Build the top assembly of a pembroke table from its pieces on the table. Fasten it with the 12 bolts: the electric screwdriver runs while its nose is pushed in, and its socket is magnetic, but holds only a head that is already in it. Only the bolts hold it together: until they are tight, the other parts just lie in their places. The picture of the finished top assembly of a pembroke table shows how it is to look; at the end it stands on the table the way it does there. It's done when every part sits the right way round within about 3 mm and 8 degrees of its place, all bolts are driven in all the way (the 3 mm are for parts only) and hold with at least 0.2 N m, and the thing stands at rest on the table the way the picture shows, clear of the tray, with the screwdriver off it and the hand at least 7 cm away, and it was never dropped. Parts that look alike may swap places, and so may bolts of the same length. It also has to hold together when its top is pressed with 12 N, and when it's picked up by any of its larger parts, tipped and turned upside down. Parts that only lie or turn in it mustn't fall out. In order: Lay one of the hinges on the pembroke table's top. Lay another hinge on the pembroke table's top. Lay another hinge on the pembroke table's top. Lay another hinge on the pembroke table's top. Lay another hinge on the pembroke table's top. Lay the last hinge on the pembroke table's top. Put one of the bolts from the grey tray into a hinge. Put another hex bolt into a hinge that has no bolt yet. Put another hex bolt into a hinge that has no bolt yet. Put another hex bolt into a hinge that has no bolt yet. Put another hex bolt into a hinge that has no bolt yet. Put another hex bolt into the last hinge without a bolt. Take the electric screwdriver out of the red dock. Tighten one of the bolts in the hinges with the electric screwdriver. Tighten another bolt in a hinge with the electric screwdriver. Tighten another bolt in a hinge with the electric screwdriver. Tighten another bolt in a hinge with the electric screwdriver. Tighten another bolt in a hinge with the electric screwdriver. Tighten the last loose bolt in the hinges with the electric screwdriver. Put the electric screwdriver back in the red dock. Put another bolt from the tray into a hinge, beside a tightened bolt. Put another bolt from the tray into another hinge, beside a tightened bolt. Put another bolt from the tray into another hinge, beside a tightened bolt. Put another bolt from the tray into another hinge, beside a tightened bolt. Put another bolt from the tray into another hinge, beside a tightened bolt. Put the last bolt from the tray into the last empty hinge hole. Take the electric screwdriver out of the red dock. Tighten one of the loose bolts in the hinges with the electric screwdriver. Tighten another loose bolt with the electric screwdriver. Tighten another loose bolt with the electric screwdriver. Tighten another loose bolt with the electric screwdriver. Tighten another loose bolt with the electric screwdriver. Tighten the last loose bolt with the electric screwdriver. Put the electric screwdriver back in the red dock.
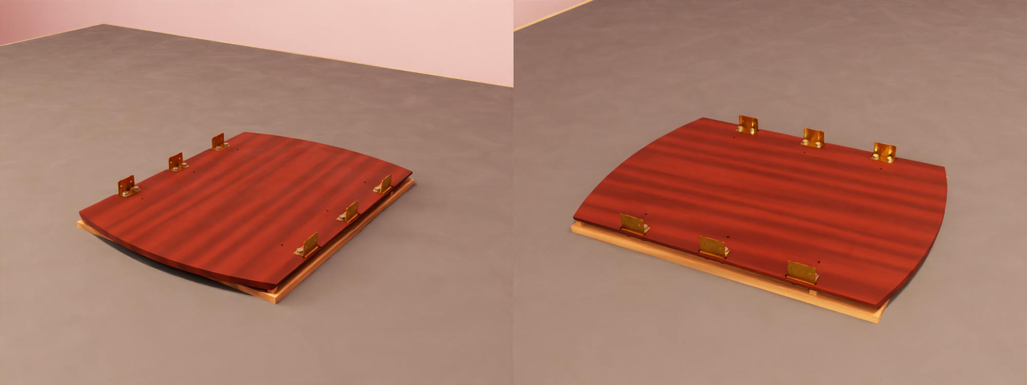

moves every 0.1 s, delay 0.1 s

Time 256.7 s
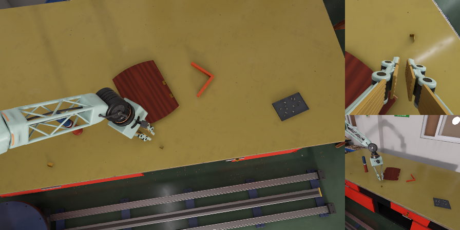C572 R471791320531595491448509415014e364645273

R512503482485495485500
R510503484487495487500
R508506489490496490500
R507510491493498493500
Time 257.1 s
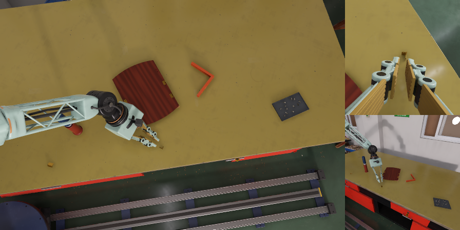C572 R476792313548585478456502410014e361645277

R506515495
R505517496
R505515497499500499500
R504512498
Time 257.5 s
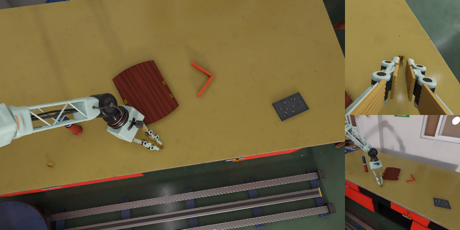C572 R478798311551582475457500410014e363650280

R503508499
R502504500
hold
R500500500
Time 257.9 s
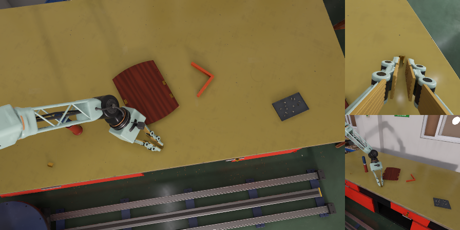C572 R479801310552582475457500410014e365652280

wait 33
R500501499
R500502499500500500486
hold
hold
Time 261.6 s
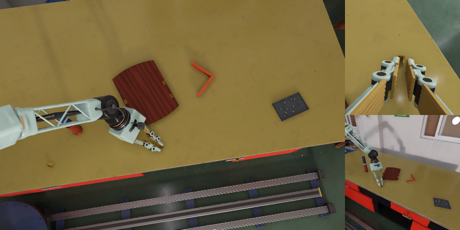C572 R479801310552582475457500410014e365652280

hold
hold
hold
hold
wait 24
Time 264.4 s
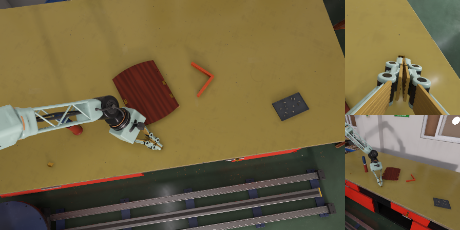C572 R479802310552582475457500410000e365653280

hold
R500498500
R500495500
R499490501
R499487502500501501500
R496487506502502504500
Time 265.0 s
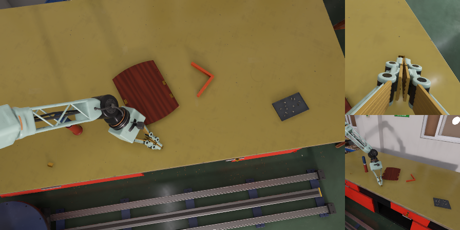C572 R479799310552582475457500410000e364651280

R493490512504503508500
R489491518506505512500
R486491523507506514500
R484491526509506516500
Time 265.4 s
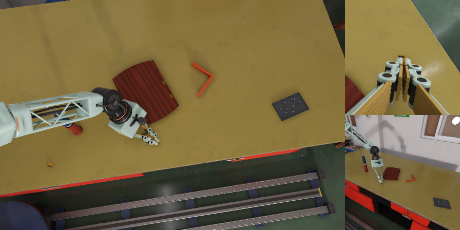C572 R476794316541588477452500412000e364650279

R484492527510506516500
R485493526511507517500
R485494527512507517500
R485494526512506516500
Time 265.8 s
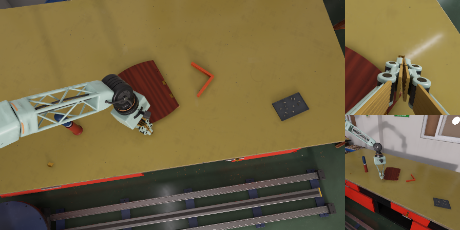C572 R468790328517598487442499418000e368655279

R484495526513506515500
R484496524513506515500
R484496524513507516500
R484497524514507516500
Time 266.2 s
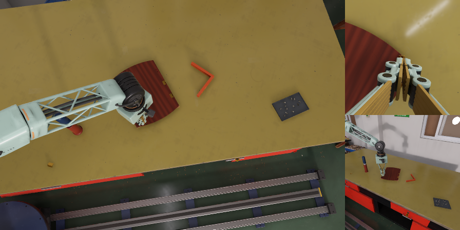C572 R462788337499600501436500423000e371658277

R483499525514507515500
R483500524514507514500
R483499524515506514500
R483500523516506514500
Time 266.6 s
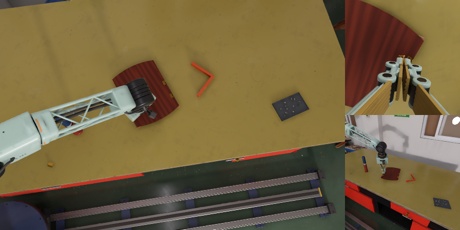C572 R455787348482597518429500430000e376664275

R483500523516507514500
R483501523516507514500
R483501522516507513500
R483503522516507512500
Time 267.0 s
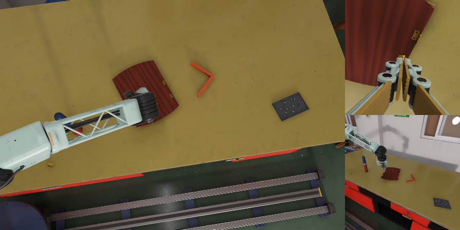C572 R448788357468586539423500437000e380668271

R482504523516507512500
R482506523516507512500
R482506522517507511500
R483505521517507510500
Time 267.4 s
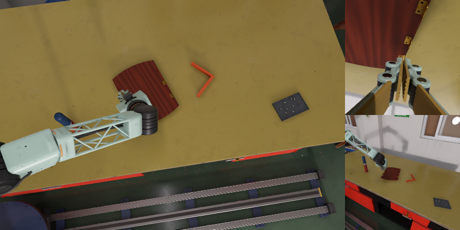C572 R441789367461571559417500444000e383671269

R484506520515507509500
R487508517512505508500
R492510512509503505500
R496512506505502503500
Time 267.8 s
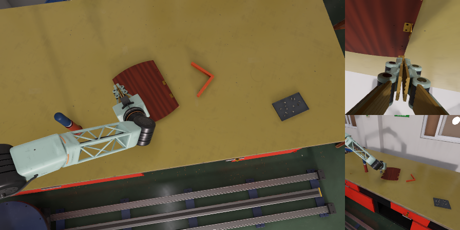C572 R434792375459553575412501452000e386676269

R497512502
R498510500
R499507500500500500500
hold
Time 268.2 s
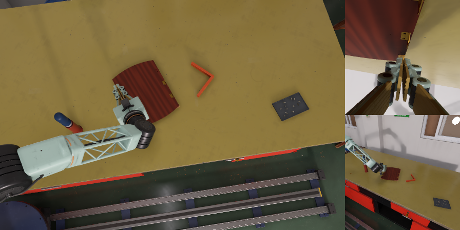C572 R434796376459551576412500453000e387679269

hold
hold
hold
hold
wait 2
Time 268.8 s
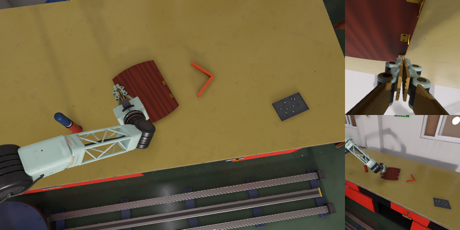C572 R434796376459551576412500453000e387680269

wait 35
R500501499502500501500
R500503499506500503500
R501504499507500504500
R501503500
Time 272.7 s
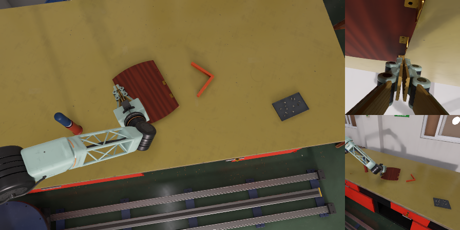C572 R434797376458546579412500453000e389683268

hold
R501502500
hold
hold
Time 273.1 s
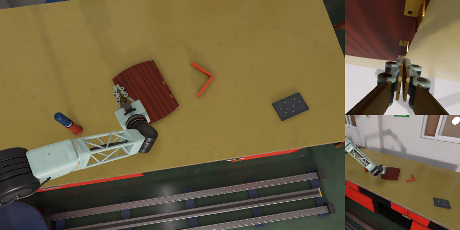C572 R434798376457544579412500452000e389685268

R502502499
hold
R502502499499500499500
R501501499498500499500
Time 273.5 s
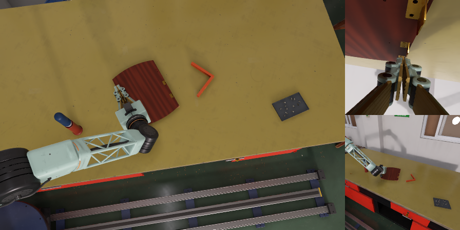C572 R434798376457544579412500452000e390685268

R501501500497501498500
R500501500496500498500
R500501501496501498500
R500501501496501498500
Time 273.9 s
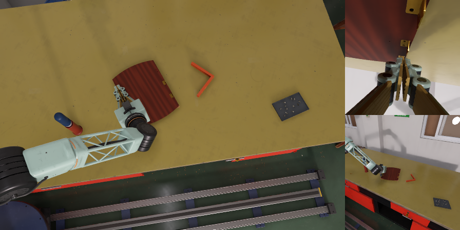C572 R434798376459548577412500453000e388683268

R500501500498502498500
R500501500
hold
hold
